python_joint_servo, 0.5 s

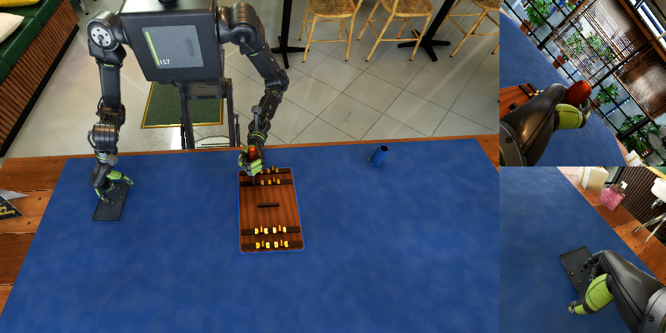R joints 11 20 -15 119 -2 -104 77, 446 -243 43, 13 25 -96, 56 -81 -14, 53, tips 15 1 124, 15 93 126, 7 44 74, -10 40 66, -21 39 60. L joints -16 26 -7 122 -34 -8 142, 459 185 173, 65 -76 3, -76 -64 -11, 0, tips 35 -64 102, 20 -38 68, 6 -36 68, -9 -32 64, -22 -30 62. Torso joints 390. Base. Camera 860 225 824, -53 0 -85, 4 100 -2
right.servo_j([0.195, 0.348, -0.261, 2.085, -0.029, -1.808, 1.337])
right.gripper.move(0.053)
right.move_thumb(0.015, 0.001, 0.124)
right.move_index(0.015, 0.093, 0.126)
right.move_middle(0.007, 0.044, 0.074)
right.move_ring(-0.010, 0.040, 0.066)
right.move_little(-0.021, 0.039, 0.060)
left.servo_j([-0.284, 0.456, -0.130, 2.125, -0.593, -0.142, 2.474])
left.gripper.move(0.000)
left.move_thumb(0.035, -0.064, 0.102)
left.move_index(0.020, -0.038, 0.068)
left.move_middle(0.006, -0.036, 0.068)
left.move_ring(-0.009, -0.032, 0.064)
left.move_little(-0.022, -0.030, 0.062)
torso.move(0.390)
base.move(0.000, 0.000, 0.000)

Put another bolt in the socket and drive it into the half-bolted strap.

right.servo_j([0.196, 0.348, -0.262, 2.081, -0.029, -1.805, 1.337])
right.move_thumb(0.015, 0.000, 0.124)
right.move_middle(0.007, 0.044, 0.073)
right.move_little(-0.021, 0.040, 0.059)
left.servo_j([-0.288, 0.441, -0.120, 2.120, -0.598, -0.128, 2.472])
left.move_thumb(0.035, -0.066, 0.102)
left.move_index(0.021, -0.047, 0.058)
left.move_middle(0.005, -0.046, 0.059)
left.move_ring(-0.010, -0.043, 0.053)
left.move_little(-0.023, -0.041, 0.047)
